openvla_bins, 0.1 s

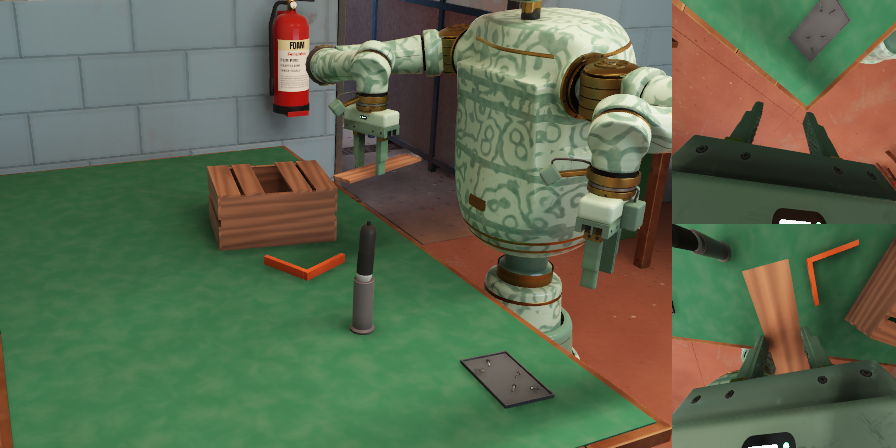R 70 -120 1591, -1 93 37, -72 -26 64, 46. L 374 68 1098, -2 93 37, 62 -28 73, 57. Base. Camera 741, 2 -93 -37

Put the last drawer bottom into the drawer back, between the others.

117 125 142 127 150 137 93 128 128 128 128 128 128 132 128 128 128
